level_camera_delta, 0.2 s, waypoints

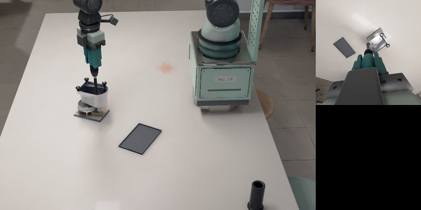R -228 835 1457, 0 100 0, -67 0 74, 35. Camera 1091, 0 57 82, 100 1 0

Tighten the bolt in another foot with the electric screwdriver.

R500498501500500500465
